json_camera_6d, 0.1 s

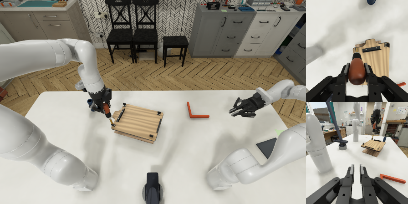R 442 54 748, -92 40 -2, -33 -73 59, 13. L -241 26 699, 1 63 78, 45 -70 56, 34. Camera 1581, 0 -63 -77
{"right": {"position": [0.442, 0.054, 0.748], "rotation": [-0.220, -0.553, -0.804, -0.332, -0.733, 0.594], "gripper": 0.013}, "left": {"position": [-0.241, 0.026, 0.699], "rotation": [-0.894, -0.339, 0.291, 0.447, -0.697, 0.560], "gripper": 0.034}}

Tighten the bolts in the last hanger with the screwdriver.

{"right": {"position": [0.441, 0.054, 0.748], "rotation": [-0.218, -0.553, -0.804, -0.332, -0.733, 0.594], "gripper": 0.013}, "left": {"position": [-0.242, 0.027, 0.700], "rotation": [-0.894, -0.338, 0.293, 0.447, -0.699, 0.558], "gripper": 0.000}}
